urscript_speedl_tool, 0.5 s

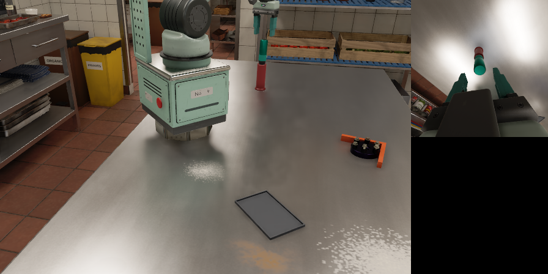R 243 310 1540, 0 100 0, 81 0 -58, 61. Camera 1318, 0 46 89, 100 0 0

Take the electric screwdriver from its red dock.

speedl(in_tool([0.002, 0.001, 0.118, 0.00, 0.00, 0.00]), a=5)
rq_move(131)
